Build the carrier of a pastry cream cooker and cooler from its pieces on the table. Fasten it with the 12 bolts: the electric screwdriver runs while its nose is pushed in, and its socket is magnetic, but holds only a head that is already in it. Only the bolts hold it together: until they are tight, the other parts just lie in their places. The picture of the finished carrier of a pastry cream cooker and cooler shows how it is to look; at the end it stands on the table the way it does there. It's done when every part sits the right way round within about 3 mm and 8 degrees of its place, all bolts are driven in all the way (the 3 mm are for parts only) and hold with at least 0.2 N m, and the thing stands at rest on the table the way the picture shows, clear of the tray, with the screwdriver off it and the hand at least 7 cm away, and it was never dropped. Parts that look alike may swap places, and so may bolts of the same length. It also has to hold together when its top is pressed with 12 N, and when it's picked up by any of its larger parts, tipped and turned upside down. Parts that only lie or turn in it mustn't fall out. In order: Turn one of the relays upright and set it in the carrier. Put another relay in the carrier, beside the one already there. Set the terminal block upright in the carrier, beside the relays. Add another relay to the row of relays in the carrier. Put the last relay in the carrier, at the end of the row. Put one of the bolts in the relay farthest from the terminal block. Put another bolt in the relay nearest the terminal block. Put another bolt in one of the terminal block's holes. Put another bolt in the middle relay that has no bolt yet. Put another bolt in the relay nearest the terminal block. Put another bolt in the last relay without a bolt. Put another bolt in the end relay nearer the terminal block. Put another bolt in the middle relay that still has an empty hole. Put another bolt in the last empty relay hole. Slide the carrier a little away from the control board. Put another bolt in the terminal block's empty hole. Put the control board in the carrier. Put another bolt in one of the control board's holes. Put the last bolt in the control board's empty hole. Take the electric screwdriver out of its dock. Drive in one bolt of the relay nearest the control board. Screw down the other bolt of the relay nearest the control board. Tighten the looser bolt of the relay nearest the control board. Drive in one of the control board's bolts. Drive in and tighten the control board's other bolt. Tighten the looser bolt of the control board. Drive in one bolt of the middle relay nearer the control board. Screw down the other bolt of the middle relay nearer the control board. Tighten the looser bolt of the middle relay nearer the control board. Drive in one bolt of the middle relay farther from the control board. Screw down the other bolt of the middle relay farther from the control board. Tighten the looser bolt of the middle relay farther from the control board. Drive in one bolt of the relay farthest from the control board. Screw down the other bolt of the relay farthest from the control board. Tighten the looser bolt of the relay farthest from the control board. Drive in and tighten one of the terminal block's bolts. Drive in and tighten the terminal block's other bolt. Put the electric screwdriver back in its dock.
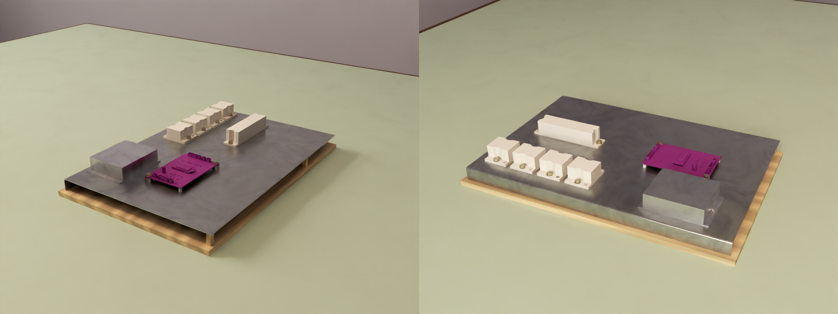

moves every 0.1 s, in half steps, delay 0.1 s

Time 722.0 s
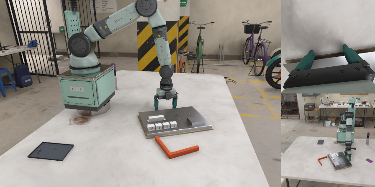C522 R527627495499600501598501520093e502490499

hold
hold
hold
hold
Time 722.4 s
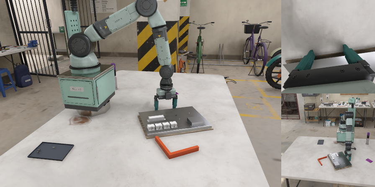C522 R527627495499600501598501520093e502490499

hold
hold
hold
hold
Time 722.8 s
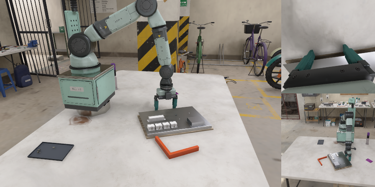C522 R527627495499600501598501520093e502490499

hold
hold
hold
hold
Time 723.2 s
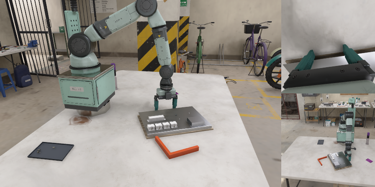C522 R527627495499600501598501520093e502490499

hold
hold
hold
hold
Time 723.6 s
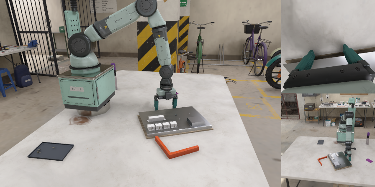C522 R527627495499600501598501520093e502490499

hold
hold
hold
hold
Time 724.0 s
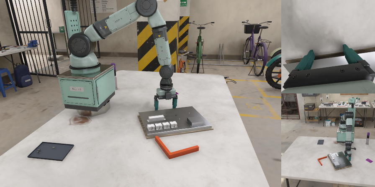C522 R527627495499600501598501520093e502490499

hold
hold
hold
hold
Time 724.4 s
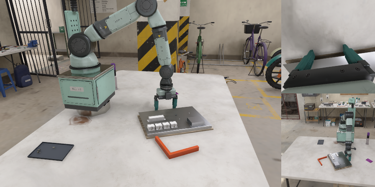C522 R527627495499600501598501520093e502490499

hold
hold
hold
hold
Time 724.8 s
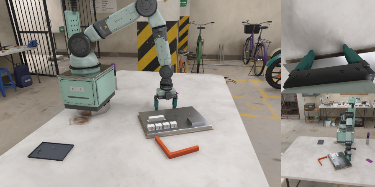C522 R527627495499600501598501520093e502490499

hold
hold
hold
hold
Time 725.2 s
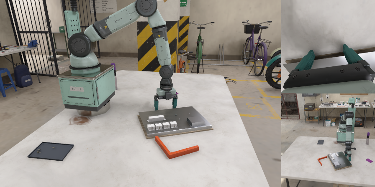C522 R527627495499600501598501520093e502490499

hold
hold
hold
hold
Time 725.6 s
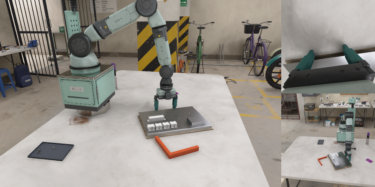C522 R527627495499600501598501520093e502490499

hold
hold
hold
hold
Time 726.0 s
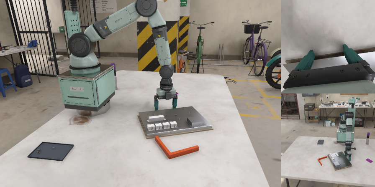C522 R527627495499600501598501520093e502490499

hold
hold
hold
hold
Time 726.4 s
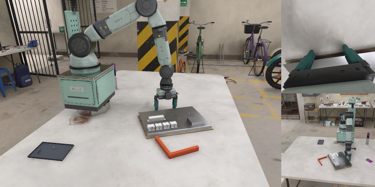C522 R527627495499600501598501520093e502490499

hold
hold
hold
hold
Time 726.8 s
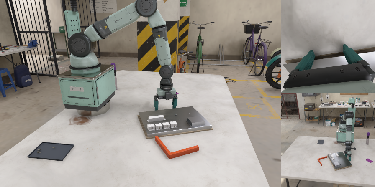C522 R527627495499600501598501520093e502490499

hold
hold
hold
hold
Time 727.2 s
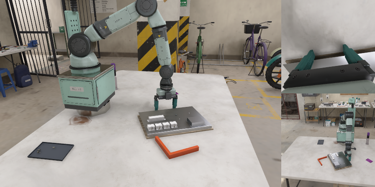C522 R527627495499600501598501520093e502490499

hold
hold
hold
hold
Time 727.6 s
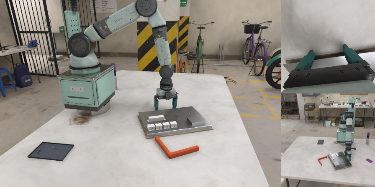C522 R527627495499600501598501520093e502490499

R503498493
R502494494
R502486494
R499472497498502499500
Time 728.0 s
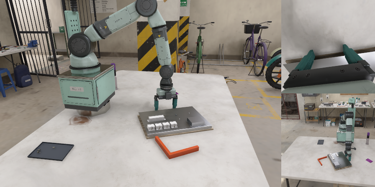C522 R527626495499600501598501519094e502490499

R495458502498504499500
R489444496499510497500
R480432486498518499495
R469426470497526501500
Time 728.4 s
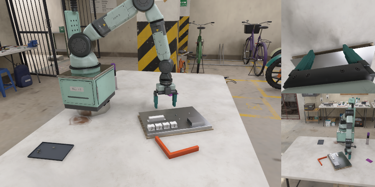C522 R526618495499600500599501516093e498483500

R463422462496530500495e445432491
R460418454496534500500
R459418452497536501495
R457414451497536501500
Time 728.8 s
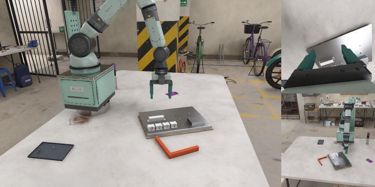C522 R518601487499600498600501494085e486468499

R456416453497536501495
R454420452495536502500
R453428451495534502495
R450436452494534504500
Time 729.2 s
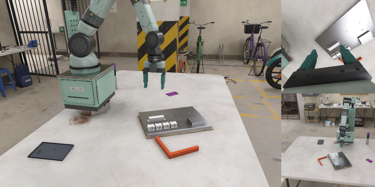C522 R509583476498600496595500467075e471456499

R443440448494536504495
R438448445491534505500
R433454441491534507495
R429466440493536508500
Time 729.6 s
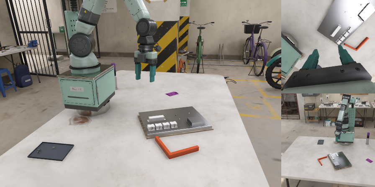C522 R497570465494600492583500444065e458449500

R426474436492536510495
R424482438489534511500
R421488439489534511495
R418496442490534513500
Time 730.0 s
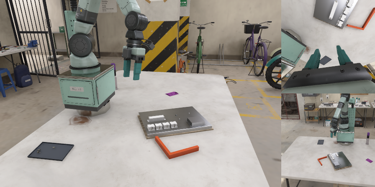C522 R481564452486598489566501424055e451446498

R415500438490534515495
R415508443492532516500
R415516447492532516495
R418524451493534519500
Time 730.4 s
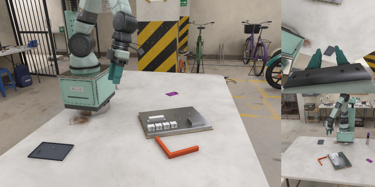C522 R463564440473596488545501410045e453447495

R420530453493534519495
R424536459495532519500
R425540462496532520495
R428544470496530520500
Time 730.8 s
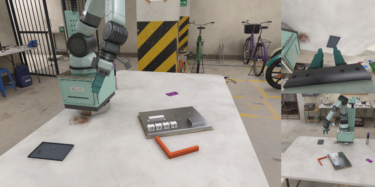C522 R446570430458590492521501402035e467455487

R429550474496530520495
R432556477498530521500
R435560481500530522495
R436564483502530522500
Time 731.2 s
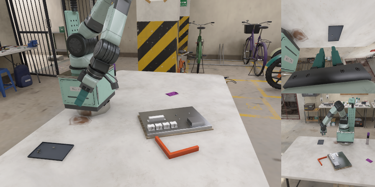C522 R431581424444583502497501400025e480469472

R438566484503530520495
R437568486505530521500
R435568490505530521500
R440564489505528519500
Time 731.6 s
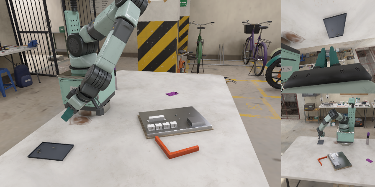C522 R417595421433572518474501403015e487491454

R448560490506524517500
R454554491507522516500
R462546493506518511503
R472542495503512508500
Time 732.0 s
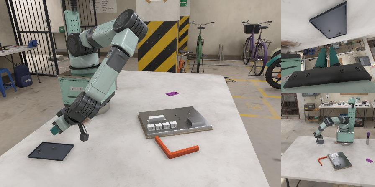C522 R405608418429561535456500410015e485513439

R483540495502508505500
R493532497501504503495e485530483
R498522499
R501512498500500500500
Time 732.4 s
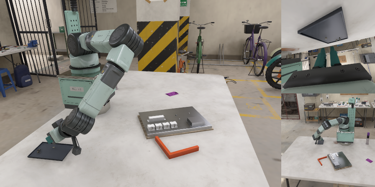C522 R401616418429557541450501413018e481523433

R500504500500500500506
R500500500
hold
hold
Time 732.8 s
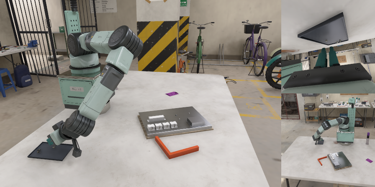C522 R401618417429557541450500413013e481524433

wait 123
R500506500
R500512500500498500500
R500522500500496500500
R500526500500496500500
